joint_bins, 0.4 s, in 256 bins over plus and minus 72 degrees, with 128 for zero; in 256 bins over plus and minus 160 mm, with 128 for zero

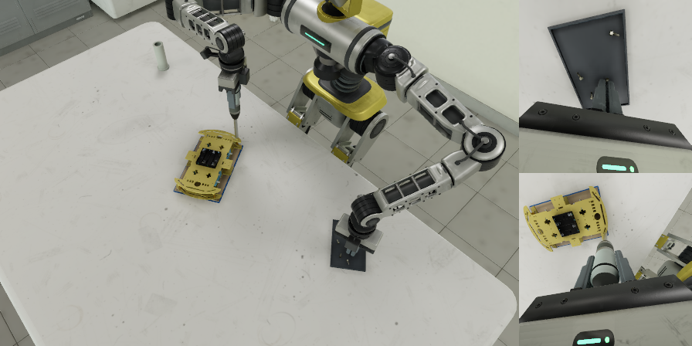R joints 92 33 -80 120 -82 99 -35, 339 -86 977, 0 0 -100, -84 -55 0, 35. L joints 63 84 -89 107 -101 66 -138, 341 422 775, 0 0 -100, -30 96 0, 2. Torso joints 371. Base. Camera 858 651 1822, -38 -46 -80, -76 65 -1

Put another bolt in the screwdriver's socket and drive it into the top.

128 128 128 128 127 128 128 57 128 128 128 128 128 128 128 10 128 128 128 128
